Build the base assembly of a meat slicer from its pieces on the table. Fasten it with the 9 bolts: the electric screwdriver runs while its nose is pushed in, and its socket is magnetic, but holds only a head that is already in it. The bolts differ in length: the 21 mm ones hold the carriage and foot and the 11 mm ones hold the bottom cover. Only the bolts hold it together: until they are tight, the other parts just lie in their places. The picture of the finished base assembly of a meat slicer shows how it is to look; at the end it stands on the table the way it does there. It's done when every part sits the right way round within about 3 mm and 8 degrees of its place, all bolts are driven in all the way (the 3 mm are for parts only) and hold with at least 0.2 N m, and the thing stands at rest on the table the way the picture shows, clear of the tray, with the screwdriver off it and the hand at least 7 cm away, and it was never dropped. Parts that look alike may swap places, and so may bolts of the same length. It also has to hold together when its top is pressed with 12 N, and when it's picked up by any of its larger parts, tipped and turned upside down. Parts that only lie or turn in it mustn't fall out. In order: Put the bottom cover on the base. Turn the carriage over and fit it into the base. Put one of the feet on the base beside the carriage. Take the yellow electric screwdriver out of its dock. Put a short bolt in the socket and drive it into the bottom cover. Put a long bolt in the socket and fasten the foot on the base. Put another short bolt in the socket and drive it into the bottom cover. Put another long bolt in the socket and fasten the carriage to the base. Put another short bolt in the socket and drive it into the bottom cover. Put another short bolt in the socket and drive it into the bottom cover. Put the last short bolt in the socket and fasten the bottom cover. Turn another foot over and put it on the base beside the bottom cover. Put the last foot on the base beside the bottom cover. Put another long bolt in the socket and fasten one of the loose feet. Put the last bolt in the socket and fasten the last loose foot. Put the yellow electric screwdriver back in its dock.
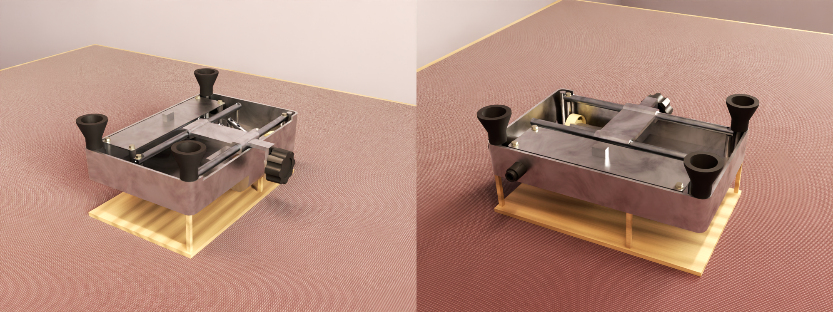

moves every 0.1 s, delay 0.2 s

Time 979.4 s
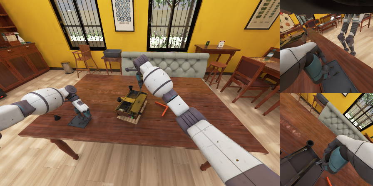C538 R502610420509599494500506600022t521531652i533575654m508573654e563597315 L389657361500596473405508529002t524458633i527426636m509445592e359572284 E500538

R500504500
R501504500
R502504499
R502504499
R502504499
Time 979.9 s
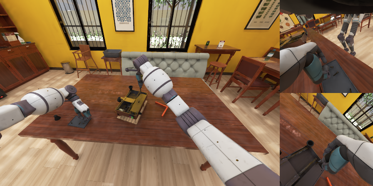C538 R502611420510599494500506600022t521532652i533575654m508573654e564598314 L389657361500596473405508529002t524458633i527426636m509445592e359572284 E500538

hold
R501504499
R500504500
hold
R500503500
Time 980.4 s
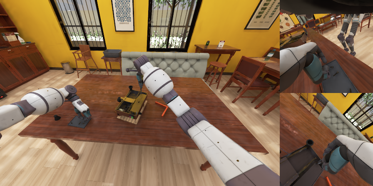C538 R503611420510599494500506600022t520531652i533575654m508573654e564598314 L389657361500596473405508529002t524458633i527426636m509445592e359572284 E500538

hold
hold
hold
Rt505521494
R500503500
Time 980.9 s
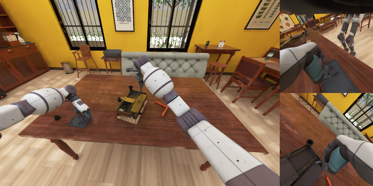C538 R503611420510599494500506600022t520531652i533575654m508573654e564598314 L389657361500596473405508529002t524458633i527426636m509445592e359572284 E500538

R500504500
hold
hold
hold
R500504500t506521494
